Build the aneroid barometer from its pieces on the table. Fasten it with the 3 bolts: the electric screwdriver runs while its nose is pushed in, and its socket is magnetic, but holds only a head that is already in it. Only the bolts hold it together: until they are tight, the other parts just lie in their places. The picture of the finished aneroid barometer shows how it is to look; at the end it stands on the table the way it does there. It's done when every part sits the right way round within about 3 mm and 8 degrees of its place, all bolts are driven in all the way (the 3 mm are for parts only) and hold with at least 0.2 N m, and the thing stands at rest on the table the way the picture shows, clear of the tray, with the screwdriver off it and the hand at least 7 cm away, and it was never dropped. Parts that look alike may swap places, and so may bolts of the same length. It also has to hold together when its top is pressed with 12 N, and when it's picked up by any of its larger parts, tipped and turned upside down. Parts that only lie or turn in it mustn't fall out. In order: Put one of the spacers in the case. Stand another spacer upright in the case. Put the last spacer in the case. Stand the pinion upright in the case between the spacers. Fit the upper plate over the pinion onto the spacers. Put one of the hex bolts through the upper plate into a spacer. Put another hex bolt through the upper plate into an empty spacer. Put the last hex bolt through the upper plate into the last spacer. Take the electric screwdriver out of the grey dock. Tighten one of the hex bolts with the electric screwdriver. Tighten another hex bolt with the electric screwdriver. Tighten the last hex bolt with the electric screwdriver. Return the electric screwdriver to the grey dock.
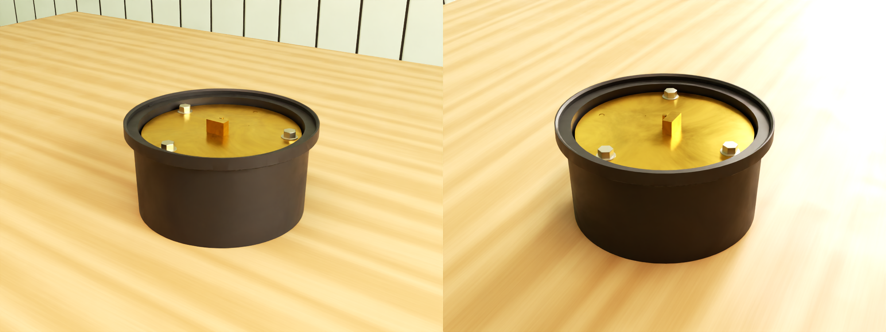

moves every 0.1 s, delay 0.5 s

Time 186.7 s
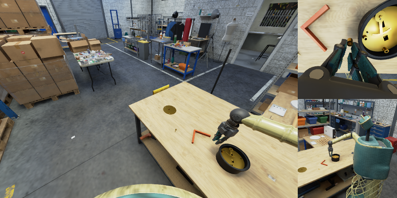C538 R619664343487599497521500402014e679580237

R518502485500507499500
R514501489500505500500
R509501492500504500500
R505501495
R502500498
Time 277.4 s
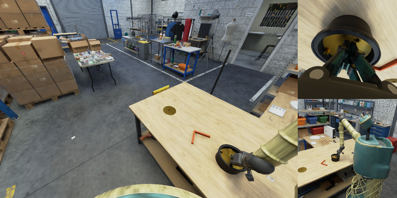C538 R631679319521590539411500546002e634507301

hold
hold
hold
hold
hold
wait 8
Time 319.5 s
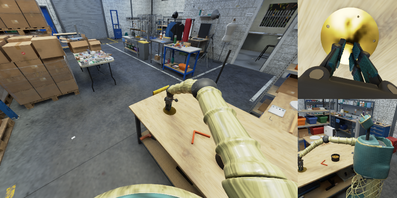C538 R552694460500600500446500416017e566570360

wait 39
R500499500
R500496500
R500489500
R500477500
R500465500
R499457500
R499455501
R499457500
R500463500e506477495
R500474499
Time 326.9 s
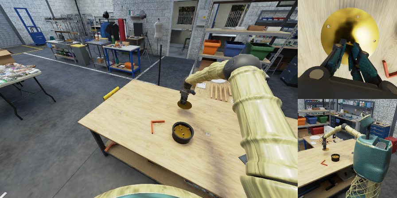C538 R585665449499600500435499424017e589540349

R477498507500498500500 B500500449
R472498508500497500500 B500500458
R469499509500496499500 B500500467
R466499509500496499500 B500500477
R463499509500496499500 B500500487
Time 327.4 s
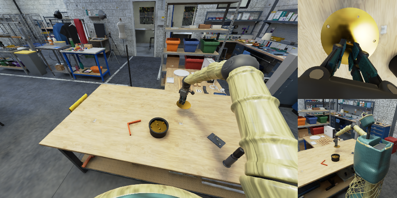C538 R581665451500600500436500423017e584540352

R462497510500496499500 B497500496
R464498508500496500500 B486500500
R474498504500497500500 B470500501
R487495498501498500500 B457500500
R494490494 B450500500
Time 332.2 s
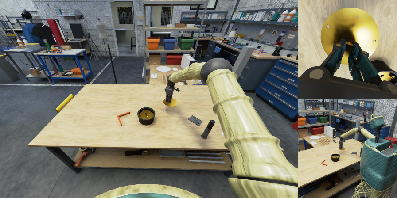C538 R549663458500600500458500409017e568545356

R485497490500482500500
R485497490500482500500
R486498490500482500500
R487499490499483500500
R487498491500483500500
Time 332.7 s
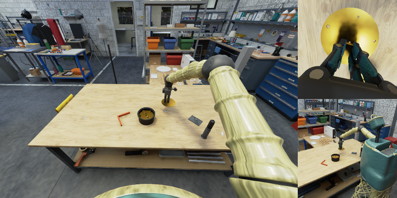C538 R543663454500600500486500401017e568541355

R486498490500482500500
R486498490500482500500
R486498490500482500500
R486498490500482500500
R486498490500482500500
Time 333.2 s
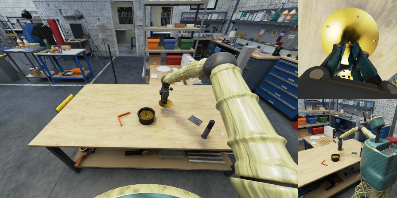C538 R535663449500600500520500402017e569539354

R485499490500482500500
R485499490500482500500
R486499490500482500500e503501500
R486499491500483500500
R487499491500483500500
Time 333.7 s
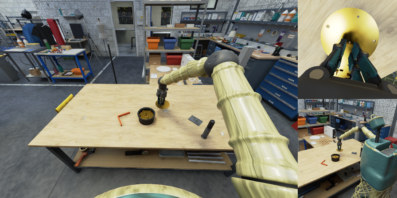C538 R528662444500600500552500415017e569537353

R486499490500482500500
R485499490500482500500
R485500490500482500500
R486500490500482500500
R486500490500482500500
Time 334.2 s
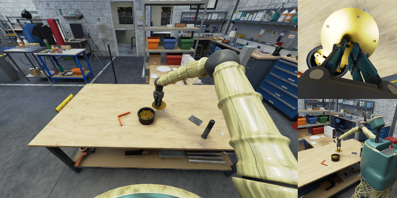C538 R520662439500600500578500437017e569537353

R487500490500482500500
R486500490500483500500
R487500491501483500500
R487500490501482500500
R486501490500482500500
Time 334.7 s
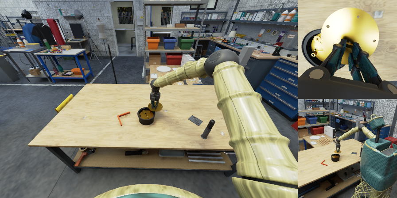C538 R512663434500600500594500467017e569537353

R486501490500482500500
R487503491500483500500
R488503492500484500500e501507502
R489504492500485500500
R491505493500486500500
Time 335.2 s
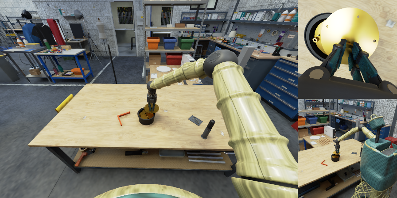C538 R505664430500600500600500497017e568537354

R492506495500487501500
R494507496500487501500
R496507497501489500500
R497505498501493500500
R498502499500496500500
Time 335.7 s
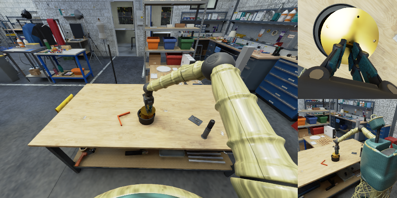C538 R498666425500600500596500528017e568540355

hold
hold
hold
hold
hold
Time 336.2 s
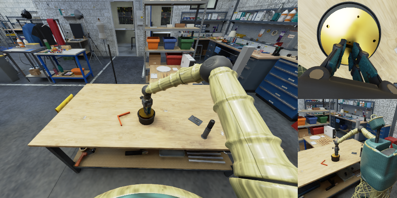C538 R496670424500600500589500546017e567543356

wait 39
R500500499
R500502498
R500504498
R500504498501500500500
hold
hold
hold
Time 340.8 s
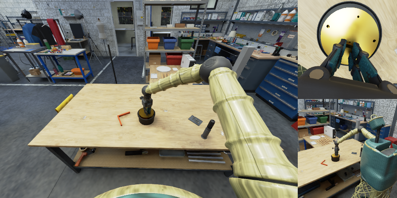C538 R496671424500600500589500546017e567544356

hold
hold
hold
hold
hold
hold
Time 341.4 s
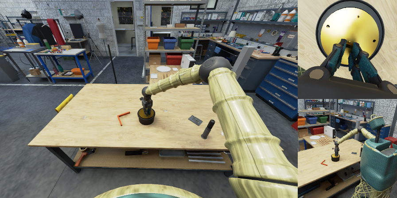C538 R496672423500600501589500546017e567544356

hold
R500500500
R500501500
R499502500
R499502500
R500502499
R500501499
R500501500
R500502500
R499502500
R499502500
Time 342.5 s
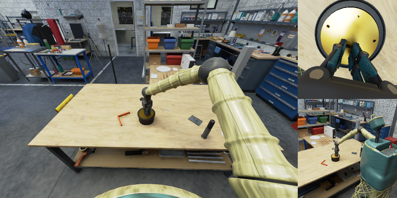C538 R496674423500600500589500546017e566545356

R500501500
R500501500
R500502500
R500502499
R500502499
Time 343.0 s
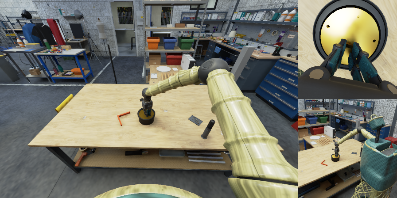C538 R496675423500600500589500546017e566546357

hold
hold
hold
hold
hold
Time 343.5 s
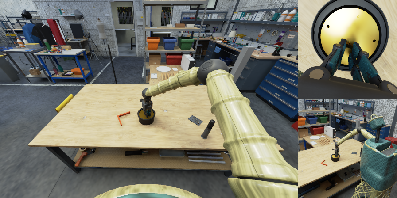C538 R496677424500600501589500546017e566547357

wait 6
Re468478497
hold
hold
hold
R501502500
hold
hold
hold
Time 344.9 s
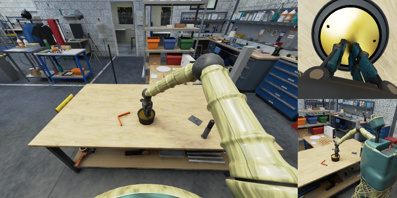C538 R496677424500600501589499546017e559541356

hold
hold
hold
hold
hold
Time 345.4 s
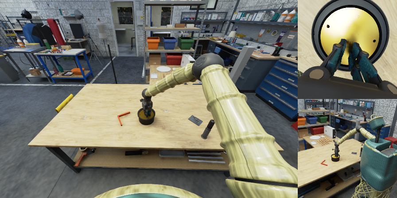C538 R496677424500600501589500546017e558541356

hold
hold
hold
hold
hold
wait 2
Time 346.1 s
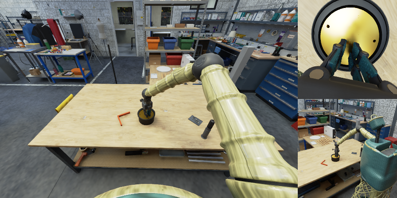C538 R496677424500600501589500546017e558541356

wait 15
R500503500499500499515
R500502500499500499509
R500500500
R500498500
R501494500500500500534
R499486503
R496478507
R494477509
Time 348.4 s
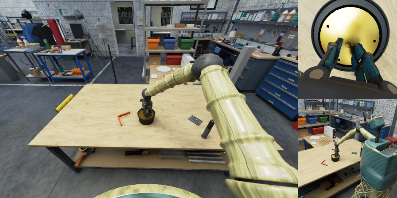C538 R496677424500600500589500546028e558541356

R494480509
R496487507
hold
hold
R500500500
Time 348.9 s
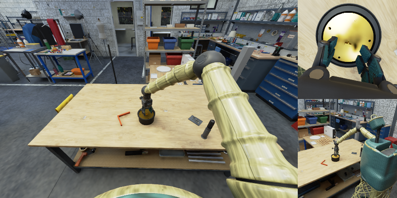C538 R495670426500600500589500546060e558538355

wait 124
R502499500500502500500
R505497499500504500500
R510495498500507500500
R514494497500511500500
R516495497500513500500
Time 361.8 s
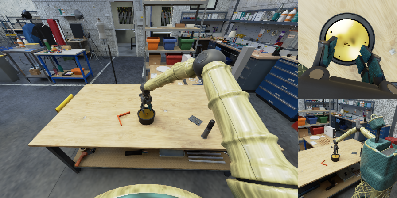C538 R494666428500600500589500546060e558537355

R518496497500513500500
R520497497500514500500
R521497496500515500490
R523498496500516500500
R525498496500516500500
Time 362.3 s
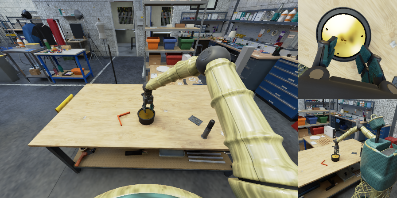C538 R499663427500600500595500532060e560532353

R526498496500517500500
R527498496500518500500
R527498496500518499500
R526499495500517499500
R526499496500517500500
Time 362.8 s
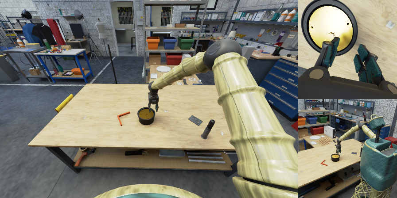C538 R512662424500600500600500503050e566526350

R526500496500518500500
R526500496500517500500
R525500495500517500500
R525500495499518500500
R527500495499518500500
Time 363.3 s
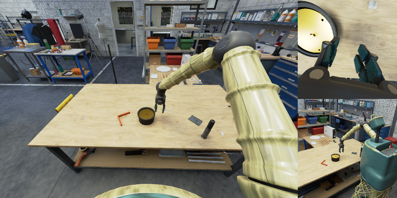C538 R526662422500600501595500470050e571521347

R527500495500517500500
R526500496500517499500
R525500496500517499500
R525500496500517500500
R526501495500518500500
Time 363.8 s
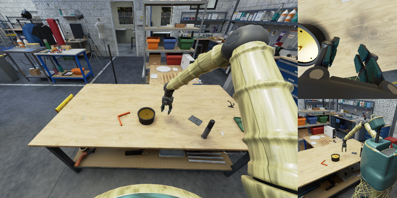C538 R541662419500600500580500440050e576517344

R527501495500518500500
R525501495500517500500
R526502496500517499500
R526502496500518499500
R525502495500518500500
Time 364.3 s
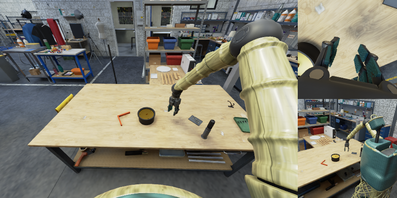C538 R553662416500600500559500419050e579514341

R526502495500517500500
R526502495500517500500
R526502496500517500500
R525503496499517500500
R525503496499518499500
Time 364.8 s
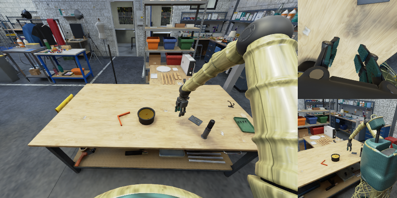C538 R569663413500600500525500403050e583512339

R526504495500518499500
R525504496500517500500
R525504496500517500500
R525505496500518500500
R525506495500518499500
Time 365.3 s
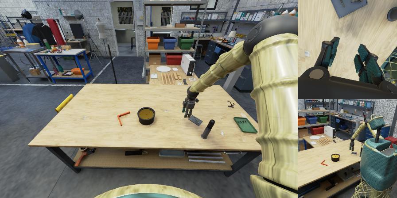C538 R583665410500600499492499400050e586512338

R524507496500517499500
R524507496500517500500
R524509496500517500500
R523511496500517500500
R520511497500515500500
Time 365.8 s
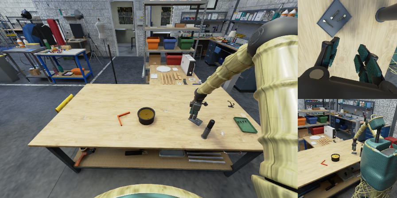C538 R597668407500600499460499408050e590513337

R518510497500514499500
R515511497500514499500
R513513497500513500500
R512515498500513500500
R509516499501513500500
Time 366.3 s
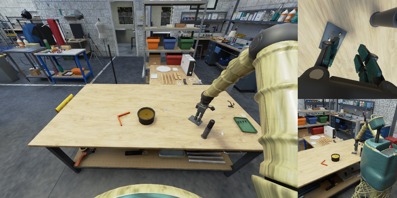C538 R608673405499600499435499424050e593516338

R506516499501512500500
R504515499500512499500
R503512499500509499500
R501508499500505500500
hold
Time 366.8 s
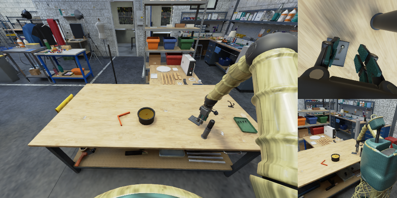C538 R616680404500600499418499443050e595522340

R500500500500501500500
hold
hold
hold
hold
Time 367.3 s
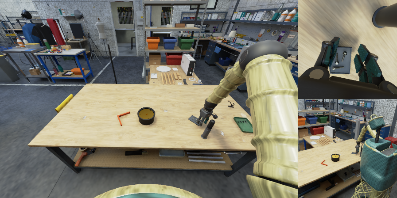C538 R618687403500600500410499457050e595528343

hold
hold
hold
hold
hold
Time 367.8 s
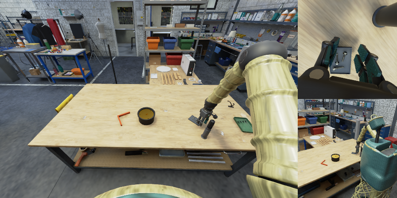C538 R618686404500600499410500457050e595528343

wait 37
R499500499500500500469
R499501499
R500502499
R500505499
R500509499
R500510499
R500509499
R500506500
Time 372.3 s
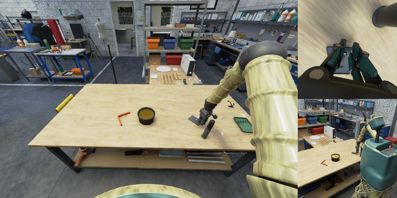C538 R618687403500600500410500457018e595528343

R500504500
R499503500
R499501499
hold
hold
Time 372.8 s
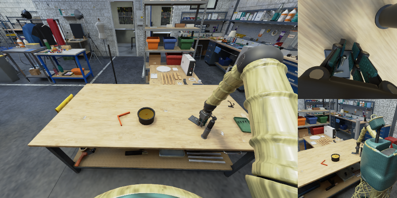C538 R618692403500600499410499457019e595532344

hold
hold
R500500500
R500501500
hold
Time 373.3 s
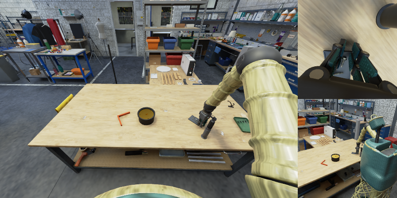C538 R618693403500600499410500457019e595532344

R499502500
hold
R499501500
R500502500
hold
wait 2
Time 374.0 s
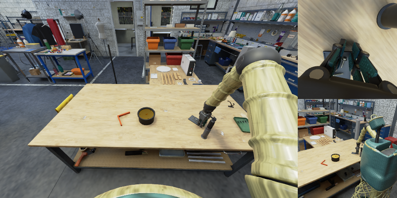C538 R618693403500600500410500457019e596533345

hold
hold
R500501500
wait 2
R499502500
R499502500500500500490
R500501500500500500490
R500502500500500500491
R500501500500500500495
R499501500500500500495
R499501500500500500495
hold
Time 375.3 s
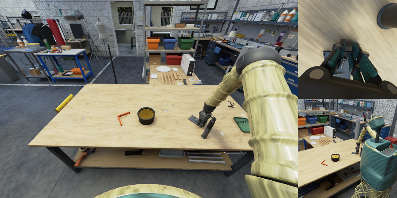C538 R618693403500600500410500457011e596533345

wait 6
Re513502496
hold
R500502499
hold
hold
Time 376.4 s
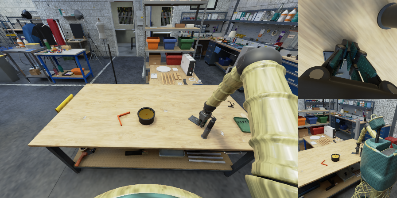C538 R618693403500600500410500457010e596533345

hold
hold
hold
hold
hold
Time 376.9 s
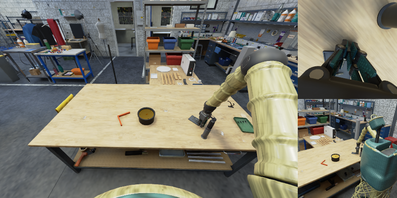C538 R618694403499600500410500457010e600533343

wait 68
R499500500
R499497500499500499500
R499492500498501499500
R499484500498503499500
R498479500496506498500
R496476501494509497500
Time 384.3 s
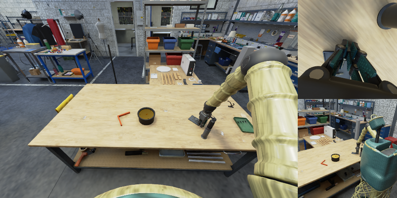C538 R618694403499600500410500457010e599533343

R492474502493510497500
R489474502492511497500
R486474502491512498500
R482473502490514498500
R477474502489515498500
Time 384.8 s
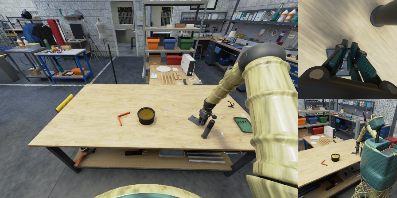C538 R618687403502600495407500463010e595529343

R472477503489515498500
R470481503489515499500
R470484503489514500500
R469486503489514501500
R467487503489515502500
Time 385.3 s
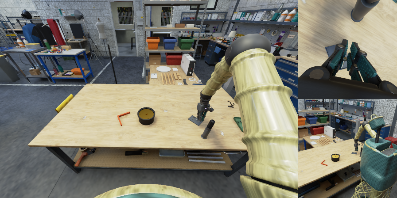C538 R609671404502597477401499489010e577523346

R466489503489515502500
R467492503489515503500
R467494502490515503500
R467494502490515504500
R466494502490515505500
